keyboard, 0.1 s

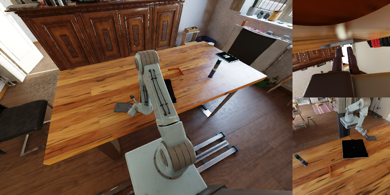R -128 710 490, -70 58 42, -51 0 -86, 14. Base. Camera 737, 0 77 64, 100 0 0

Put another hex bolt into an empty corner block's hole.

> f3
